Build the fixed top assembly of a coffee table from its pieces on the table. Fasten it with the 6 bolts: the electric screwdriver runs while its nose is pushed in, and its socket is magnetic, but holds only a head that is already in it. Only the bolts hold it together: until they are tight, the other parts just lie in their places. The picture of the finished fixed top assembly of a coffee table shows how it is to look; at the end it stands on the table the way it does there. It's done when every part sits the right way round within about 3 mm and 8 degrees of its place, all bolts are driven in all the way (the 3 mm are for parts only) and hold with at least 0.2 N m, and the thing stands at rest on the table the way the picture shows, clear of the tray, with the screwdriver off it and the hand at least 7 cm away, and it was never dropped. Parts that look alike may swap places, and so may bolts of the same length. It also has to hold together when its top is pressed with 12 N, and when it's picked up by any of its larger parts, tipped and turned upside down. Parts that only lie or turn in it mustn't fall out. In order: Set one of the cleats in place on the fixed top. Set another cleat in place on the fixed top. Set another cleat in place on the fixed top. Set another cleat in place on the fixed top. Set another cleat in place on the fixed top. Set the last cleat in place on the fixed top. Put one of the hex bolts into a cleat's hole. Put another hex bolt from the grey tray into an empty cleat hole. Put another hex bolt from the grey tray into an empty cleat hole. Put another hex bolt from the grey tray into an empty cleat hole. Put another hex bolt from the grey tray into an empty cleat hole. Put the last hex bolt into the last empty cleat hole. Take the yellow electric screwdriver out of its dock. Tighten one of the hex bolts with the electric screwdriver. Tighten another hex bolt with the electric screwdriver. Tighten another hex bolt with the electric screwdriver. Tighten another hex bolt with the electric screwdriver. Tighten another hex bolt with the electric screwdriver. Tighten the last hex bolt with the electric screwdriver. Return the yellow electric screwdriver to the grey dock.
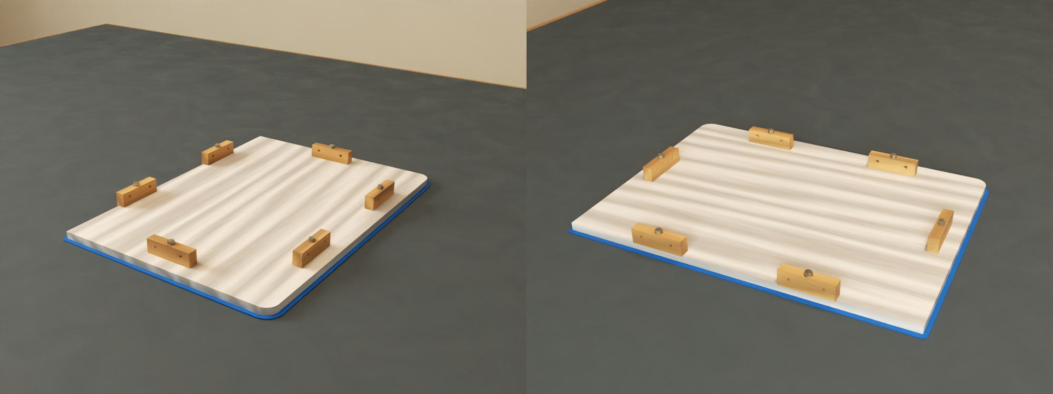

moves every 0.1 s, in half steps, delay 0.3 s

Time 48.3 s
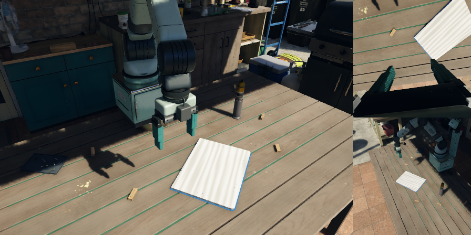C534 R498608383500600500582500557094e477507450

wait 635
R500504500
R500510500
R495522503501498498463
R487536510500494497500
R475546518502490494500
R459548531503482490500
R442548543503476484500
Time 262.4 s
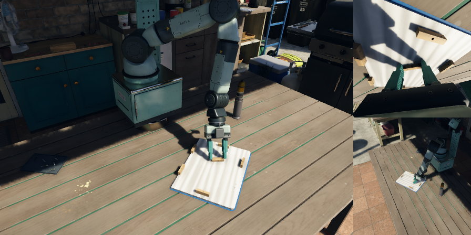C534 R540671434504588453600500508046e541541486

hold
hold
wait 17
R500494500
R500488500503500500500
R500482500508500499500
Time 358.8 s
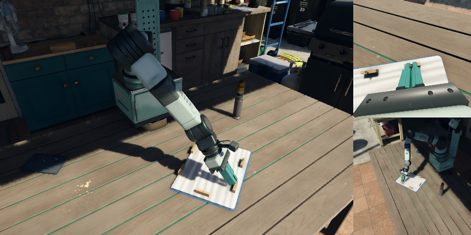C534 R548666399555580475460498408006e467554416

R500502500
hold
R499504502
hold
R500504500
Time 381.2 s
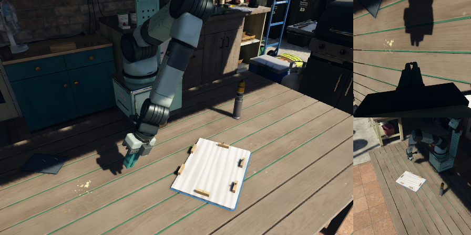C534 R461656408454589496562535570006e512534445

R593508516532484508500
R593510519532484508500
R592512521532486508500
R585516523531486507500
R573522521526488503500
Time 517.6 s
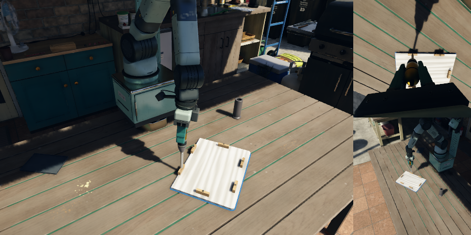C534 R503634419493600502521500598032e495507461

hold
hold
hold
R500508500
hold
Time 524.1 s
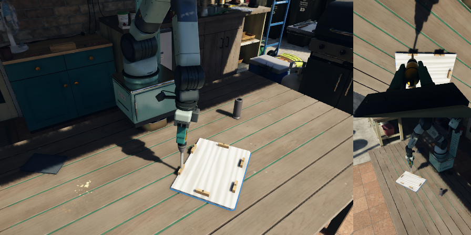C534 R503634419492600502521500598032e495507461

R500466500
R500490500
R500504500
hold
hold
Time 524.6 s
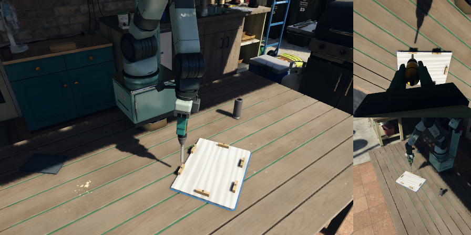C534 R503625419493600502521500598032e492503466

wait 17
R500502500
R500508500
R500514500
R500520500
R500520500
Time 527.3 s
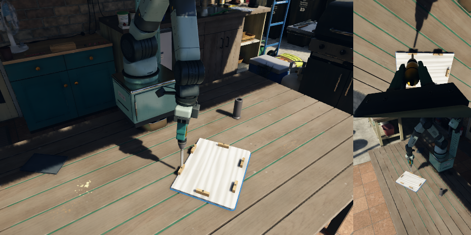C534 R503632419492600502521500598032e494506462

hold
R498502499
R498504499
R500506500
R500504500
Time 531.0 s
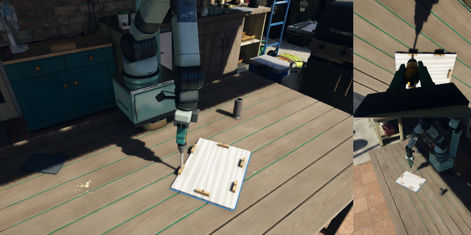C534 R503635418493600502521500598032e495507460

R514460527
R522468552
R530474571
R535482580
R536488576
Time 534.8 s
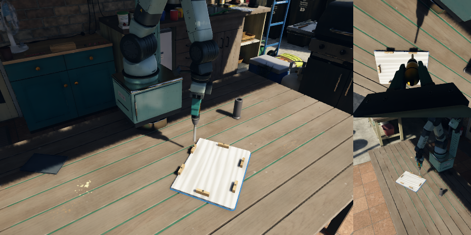C534 R516627449492600501521500598032e495498481

R500510500
R502506501
R500504500
R500502500
R500502500
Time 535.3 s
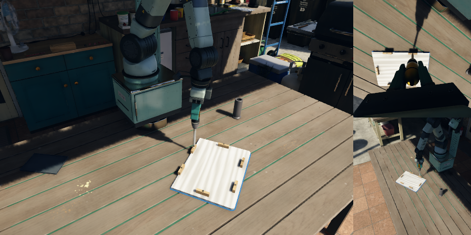C534 R516631449492600501521500598032e499500480

R500504500
R499504502
R499504502
R499506502
R500506500
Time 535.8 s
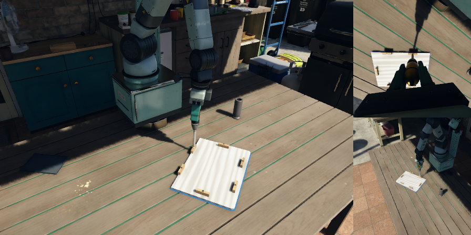C534 R516632449492600501521500598032e499501479

R500504500
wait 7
R500506500
hold
R500506500
R499508502
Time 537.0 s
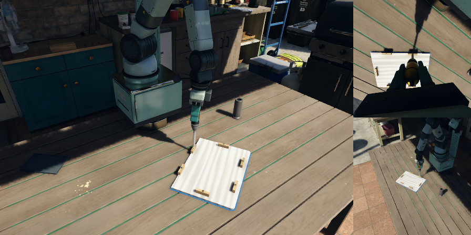C534 R516633449492600502521500598032e500501478

hold
hold
hold
hold
hold
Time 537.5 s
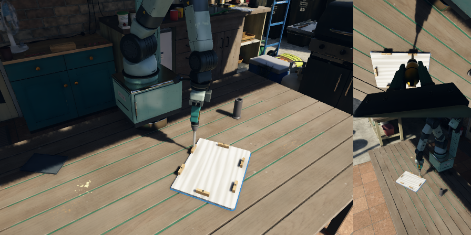C534 R516633449493600501521500598032e500502478

hold
R500506500
hold
hold
R499506502
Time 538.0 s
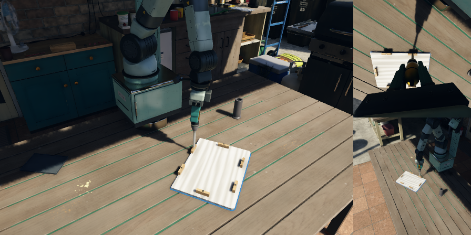C534 R516633449493600501521500598032e500502478

hold
hold
R500506500
hold
hold
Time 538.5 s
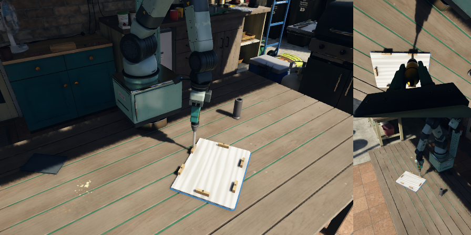C534 R516634449493600501521500598032e500502478

R499506502
hold
hold
R500506500
hold
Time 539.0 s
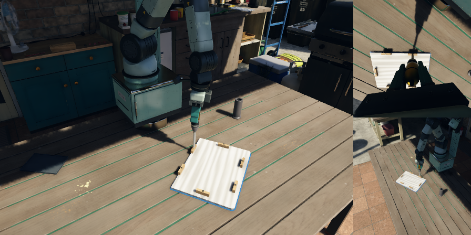C534 R516634449492600501521500598032e501502478

hold
hold
R500506500
hold
R500506500
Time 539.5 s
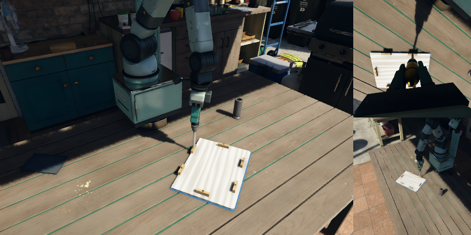C534 R516634449492600501521500598032e501502478

hold
hold
R499506502
hold
hold
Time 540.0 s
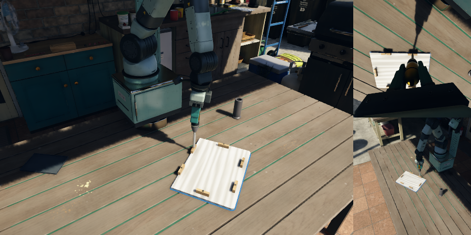C534 R516634449492600501521500598032e501502478

R500506500
hold
hold
R497506500
hold
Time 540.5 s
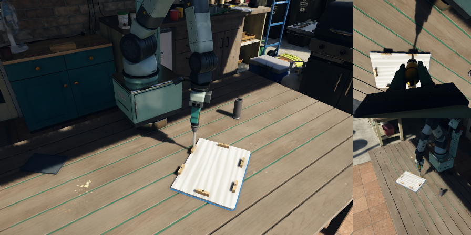C534 R516635449492600501521500598032e501502478

R500506500
R500506500
hold
hold
hold
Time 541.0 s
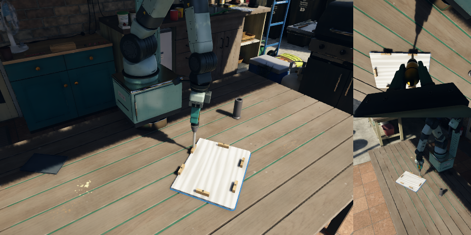C534 R516635449492600501521500598032e501503477

hold
hold
hold
hold
hold
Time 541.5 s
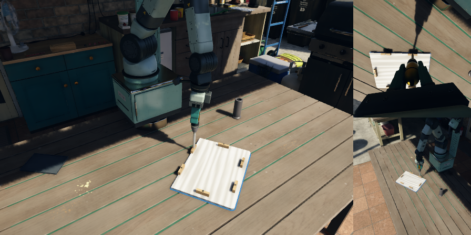C534 R516635449493600502521500598032e501503477

hold
hold
hold
hold
hold
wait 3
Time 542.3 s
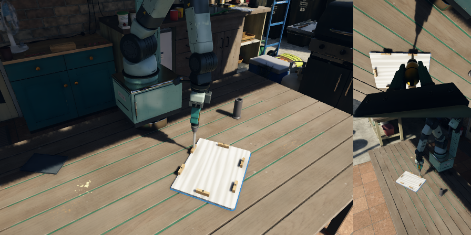C534 R516635449493600501521500598032e501503477

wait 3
R500500500
R500490500
R500476500
R500458500
R506438505
R514426514
R529426531
R543430545
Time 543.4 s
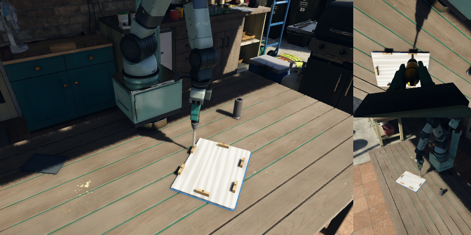C534 R516628449492600502521500598032e495498483

R553440559
R558454565
R564466570
R566472574
R566476574
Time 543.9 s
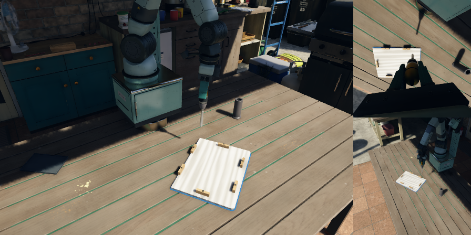C534 R526610460492600501521501598032e485492494

R568480574
R571484574
R571488574
R567492573
R566496574e541516529
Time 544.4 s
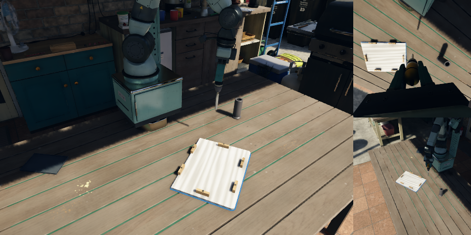C534 R544604481492600501521501598032e490493500

R567500576
R566502577
R561506571
R556512561
R546518551
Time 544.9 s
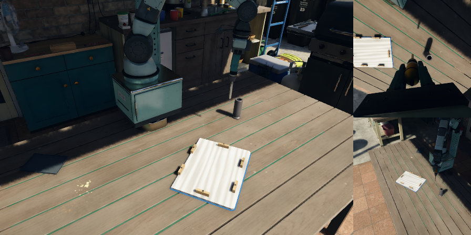C534 R562602501492600501521500598032e501498507

R534522538
R518520522
R508518509
R503510503
hold
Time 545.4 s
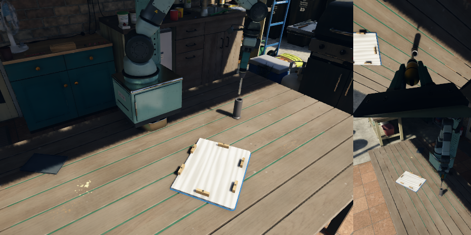C534 R574607516492600501521500598032e511504512

hold
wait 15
R500500500
R500508500
R499518502
R499536502
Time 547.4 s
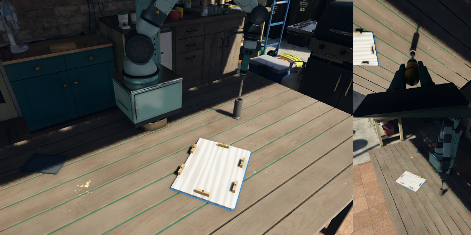C534 R575609516493600501521500598032e511505512

R500552500
R500564500
R501568498
R501566498
R501558498
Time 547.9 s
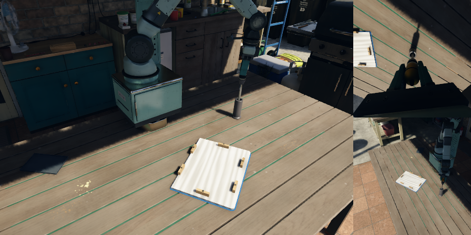C534 R575619517492600501521500598032e517509513

R500548500
R499536502
R497524500
R500514500
R500510500
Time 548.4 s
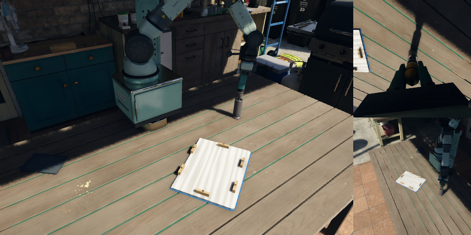C534 R575635516492600501521500598032e525516514

R500506500
hold
R500500500500500500520
hold
hold
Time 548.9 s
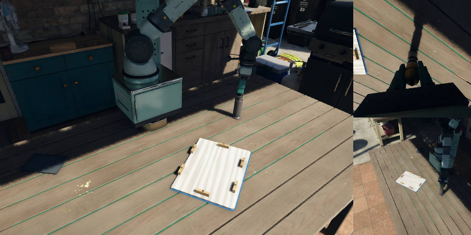C534 R575638517493600501521500598032e526517514

hold
hold
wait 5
R500496500
R500490500
R500476500
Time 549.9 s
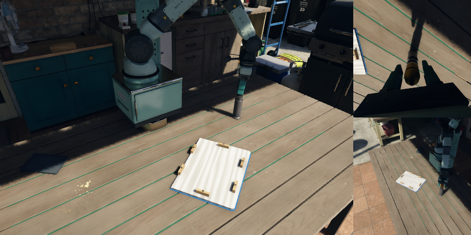C534 R575638517493600501521500598052e526517514

R500458500
R500444500
R500436500e467470506
R500434500
R500438500
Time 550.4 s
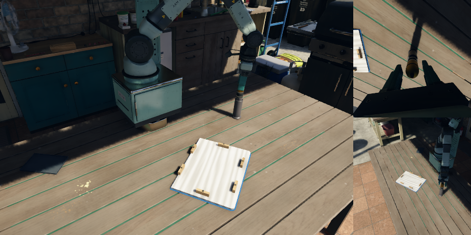C534 R575630516493600501521500598052e522513513

R500450500
R502468501
R500484500
hold
hold
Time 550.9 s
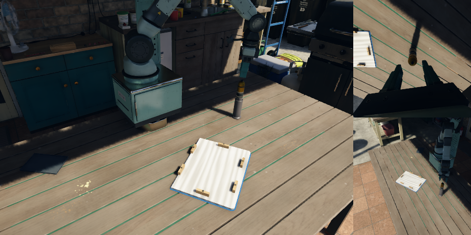C534 R575615517493600501521500598052e514507513

R500500500
hold
hold
hold
hold
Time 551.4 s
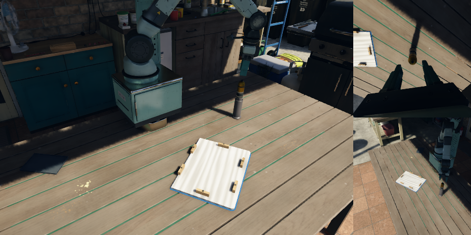C534 R575614516493600501521500598052e514506513

hold
hold
hold
hold
hold
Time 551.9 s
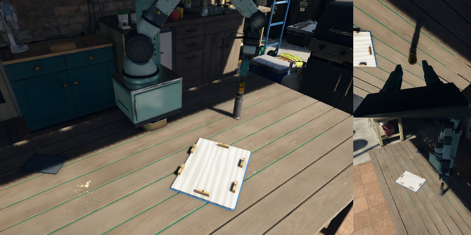C534 R575614516493600501521500598052e514506513

done
